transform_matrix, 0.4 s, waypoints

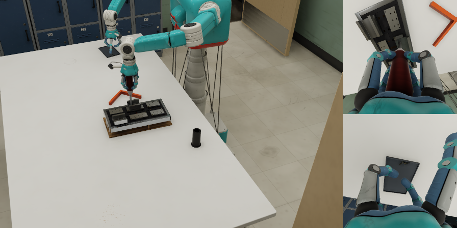R 491 -236 59, 0 0 -100, 95 -31 0, 13, tips 0 -13 111, 96 0 108, 0 13 111, -92 0 112. L 508 456 201, 3 0 -100, 50 -87 1, 26, tips 0 21 122, 19 0 122, 0 -19 122, -19 0 122. Base. Camera 754 2011 1233, -22 -76 -61, -96 28 1
right matrix: 0.312 0.950 0.003 0.491 0.950 -0.312 -0.001 -0.236 0.000 0.003 -1.000 0.059; gripper: 0.013; thumb: 0.000 -0.013 0.111; index: 0.096 0.000 0.108; middle: 0.000 0.013 0.111; ring: -0.092 0.000 0.112
left matrix: 0.867 0.498 0.029 0.508 0.498 -0.867 0.001 0.456 0.026 0.013 -1.000 0.201; gripper: 0.026; thumb: 0.000 0.021 0.122; index: 0.019 0.000 0.122; middle: 0.000 -0.019 0.122; ring: -0.019 0.000 0.122
base: 0.000 0.000 0.000

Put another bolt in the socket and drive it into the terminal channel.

right matrix: 0.312 0.950 0.002 0.491 0.950 -0.312 -0.001 -0.236 -0.001 0.003 -1.000 0.059; ring: -0.096 0.000 0.108
left matrix: 0.867 0.497 0.025 0.508 0.497 -0.868 0.000 0.456 0.022 0.012 -1.000 0.204; gripper: 0.011; thumb: 0.001 -0.008 0.103; index: -0.021 0.003 0.088; middle: 0.004 0.018 0.093; ring: 0.016 0.003 0.096
